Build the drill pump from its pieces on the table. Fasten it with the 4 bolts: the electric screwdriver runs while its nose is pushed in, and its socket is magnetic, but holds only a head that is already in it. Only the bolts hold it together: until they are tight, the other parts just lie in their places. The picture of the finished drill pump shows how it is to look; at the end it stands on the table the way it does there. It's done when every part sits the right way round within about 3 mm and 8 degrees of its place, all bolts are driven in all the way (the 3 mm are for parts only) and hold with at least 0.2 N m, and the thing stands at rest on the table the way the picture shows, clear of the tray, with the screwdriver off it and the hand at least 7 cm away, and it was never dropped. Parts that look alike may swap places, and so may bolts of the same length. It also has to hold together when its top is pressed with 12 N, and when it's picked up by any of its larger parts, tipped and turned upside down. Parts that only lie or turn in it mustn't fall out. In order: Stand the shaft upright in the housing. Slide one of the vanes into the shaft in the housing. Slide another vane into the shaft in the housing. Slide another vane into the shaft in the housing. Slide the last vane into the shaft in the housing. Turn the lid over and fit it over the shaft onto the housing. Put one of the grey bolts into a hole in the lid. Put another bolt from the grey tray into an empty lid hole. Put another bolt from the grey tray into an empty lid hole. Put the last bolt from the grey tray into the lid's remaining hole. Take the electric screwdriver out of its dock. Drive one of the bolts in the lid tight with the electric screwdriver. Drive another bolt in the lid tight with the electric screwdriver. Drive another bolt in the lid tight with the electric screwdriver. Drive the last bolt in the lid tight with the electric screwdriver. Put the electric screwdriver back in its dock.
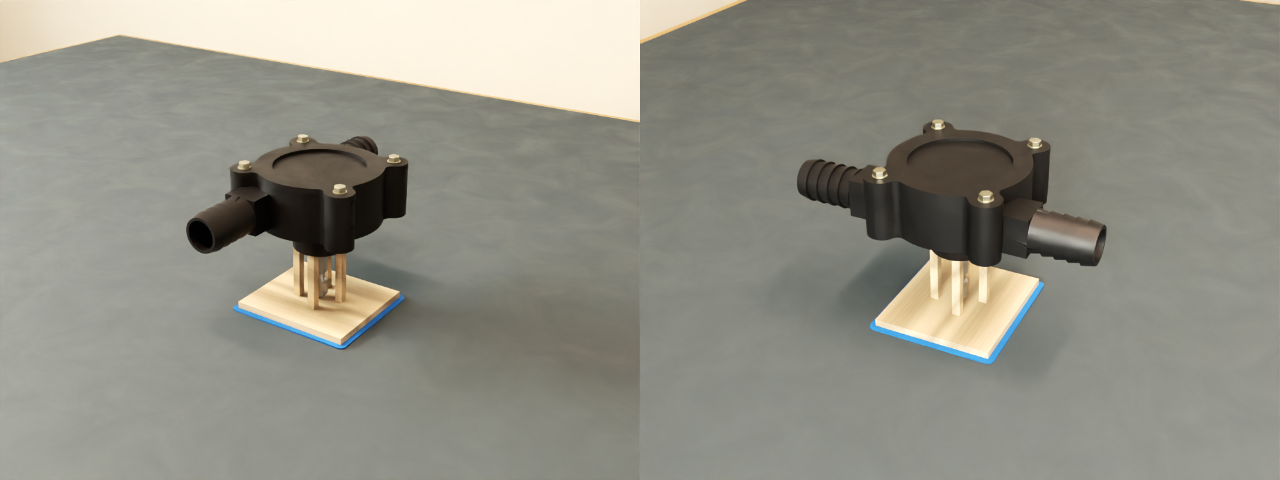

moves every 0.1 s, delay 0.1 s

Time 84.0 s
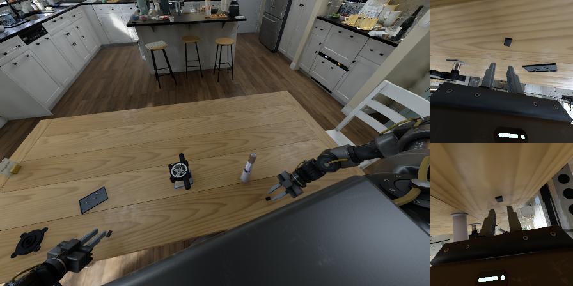C551 R566672306432567470540500408026e637567309 L388664267510568572401500514026e348569189

L499521499501497500500
L500513500
L501506500
hold
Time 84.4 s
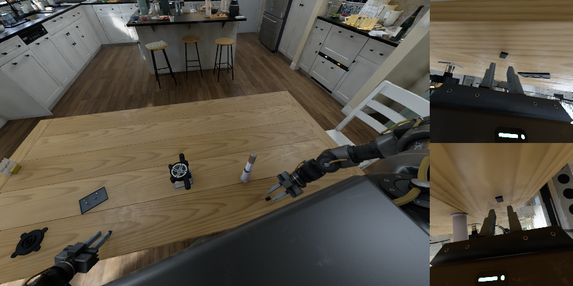C551 R566672306432567470540500408026e637567309 L387672267507567574401500510026e349577191

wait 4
L500500500
hold
hold
hold
L500502500500501500500
L500504500500502500500
L500505500
